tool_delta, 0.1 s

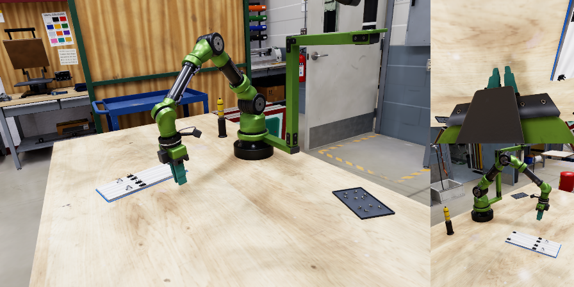R -145 411 850, 9 99 7, -59 0 81, 13. Camera 473, -3 33 94, 100 8 0

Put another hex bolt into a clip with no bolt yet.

R482454503500495501500
